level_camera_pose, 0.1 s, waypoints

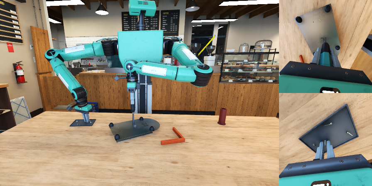R -377 414 876, 7 98 16, -92 0 38, 9. L -42 246 777, 1 100 -1, 7 1 100, 28. Base. Camera 431, 0 24 97, 100 1 0
R406604469507598516408500538009 L489562444501600499507501600028 B500500500

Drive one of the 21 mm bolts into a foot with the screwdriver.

R406604469507598516408500539000 L489562444501600500508500600000
